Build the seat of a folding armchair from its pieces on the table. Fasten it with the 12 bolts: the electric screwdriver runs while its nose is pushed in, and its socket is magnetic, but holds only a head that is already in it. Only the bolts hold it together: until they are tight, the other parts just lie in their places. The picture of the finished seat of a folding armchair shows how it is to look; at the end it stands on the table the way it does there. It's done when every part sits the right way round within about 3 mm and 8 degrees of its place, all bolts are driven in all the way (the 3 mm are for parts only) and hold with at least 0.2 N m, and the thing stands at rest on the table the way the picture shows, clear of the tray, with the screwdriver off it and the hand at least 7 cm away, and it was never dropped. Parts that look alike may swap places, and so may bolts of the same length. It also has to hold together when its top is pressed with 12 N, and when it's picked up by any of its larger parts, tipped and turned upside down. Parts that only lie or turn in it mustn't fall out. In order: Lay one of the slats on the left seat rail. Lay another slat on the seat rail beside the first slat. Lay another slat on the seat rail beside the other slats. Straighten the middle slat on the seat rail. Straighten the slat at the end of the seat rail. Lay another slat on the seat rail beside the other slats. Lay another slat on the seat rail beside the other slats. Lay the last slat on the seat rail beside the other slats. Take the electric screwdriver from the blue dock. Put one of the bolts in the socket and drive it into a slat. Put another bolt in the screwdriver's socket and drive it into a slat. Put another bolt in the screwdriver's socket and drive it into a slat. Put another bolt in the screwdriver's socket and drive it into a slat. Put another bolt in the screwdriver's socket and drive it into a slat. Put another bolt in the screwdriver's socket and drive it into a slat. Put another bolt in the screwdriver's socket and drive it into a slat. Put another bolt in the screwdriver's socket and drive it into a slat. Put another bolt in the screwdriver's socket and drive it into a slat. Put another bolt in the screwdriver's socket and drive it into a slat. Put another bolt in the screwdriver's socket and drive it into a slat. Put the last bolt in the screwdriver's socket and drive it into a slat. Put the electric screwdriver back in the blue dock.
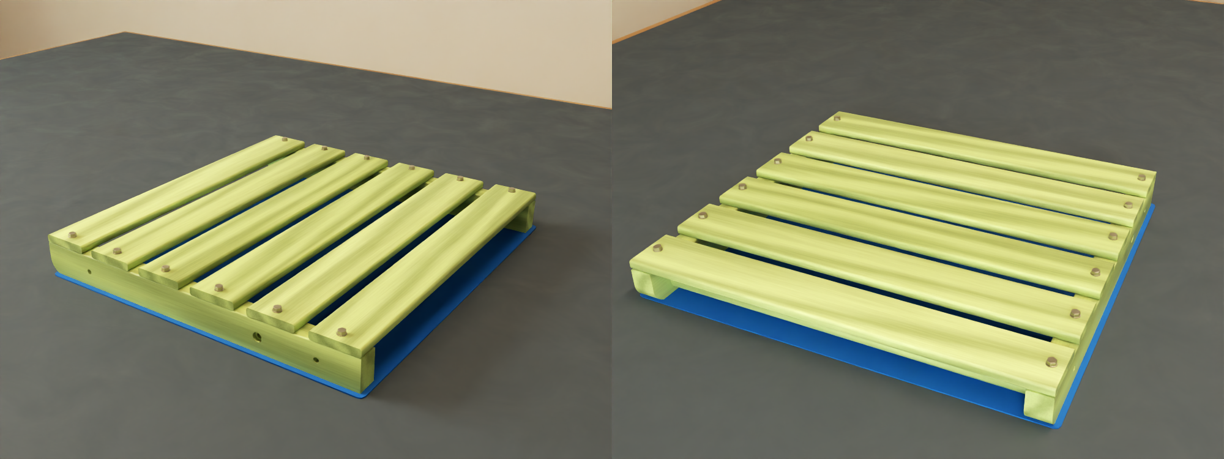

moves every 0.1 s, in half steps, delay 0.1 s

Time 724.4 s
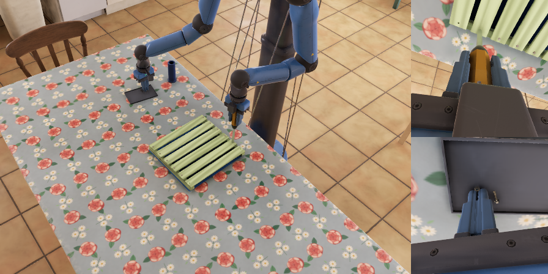C547 R428850655498600502423500436001e500758667 L537809560500600499422500562029e608755596

hold
hold
hold
hold
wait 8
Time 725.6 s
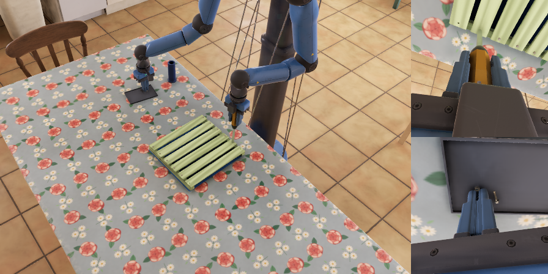C547 R428850655498600502423500436002e500758667 L537810560500600499422500562029e608755596

R500500500 L500504500
R500484497 L500490500
R502464491496502499500 L502474501
R509456474482510497500 L502468501
R518460456468520496500 L500468503
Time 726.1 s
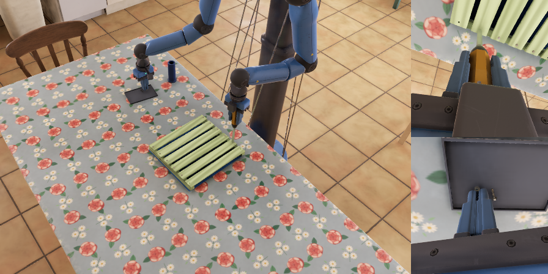C547 R429845654498600499422498437002e504758667 L537806560500600500422500562029e608755596

R527474438455528494500 L500480503
R529484424446534492500
R528486419442536491500
R527484418440536493500
